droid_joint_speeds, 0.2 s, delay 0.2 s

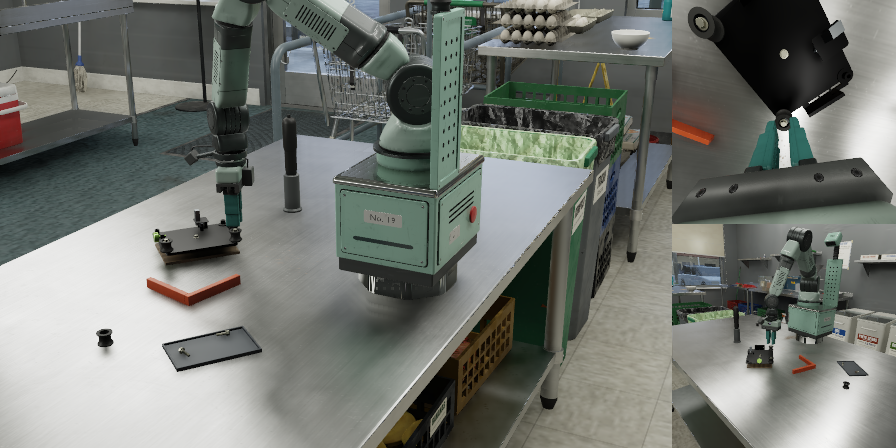R joints -27 48 -21 122 52 20 119, 390 35 81, 0 0 -100, 40 -92 0, 18. Camera -629 1469 713, 44 -83 -35, -88 -47 -2

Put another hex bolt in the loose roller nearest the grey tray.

[0.19, -0.04, 0.28, -0.01, -0.61, -0.11, -1.03, 0.81]
